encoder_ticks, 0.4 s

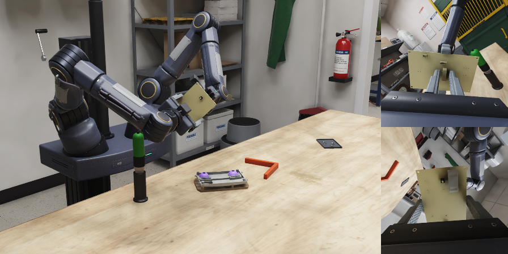R joints 12 47 20 85 52 84 103, 461 -1 277, -35 94 0, -66 -24 71, 93. L joints 20 27 20 123 92 57 -19, 450 22 277, 34 -94 1, -67 -25 -70, 20. Torso joints 454. Base. Camera 1476 -1044 644, -67 69 -28, 72 70 0
2188,2581,2273,3021,2635,3006,3219,93,2280,2355,2279,3443,3091,2693,1830,20,454,0,0,2048

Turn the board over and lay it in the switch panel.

2188,2581,2273,3021,2635,3006,3219,84,2277,2358,2281,3442,3097,2689,1825,20,454,0,0,2048
